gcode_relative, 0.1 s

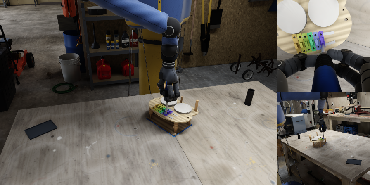R 654 209 192, 2 2 -100, 74 67 3, 11, tips 0 -19 157, 15 15 159, -15 13 159. Base. Camera 1640 344 793, -83 -24 -50, -28 96 0

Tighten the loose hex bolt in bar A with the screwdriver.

G91 G1 X-0.5 Y-0.3 Z-2.3 A0.0 B0.0 C0.0 S0.6
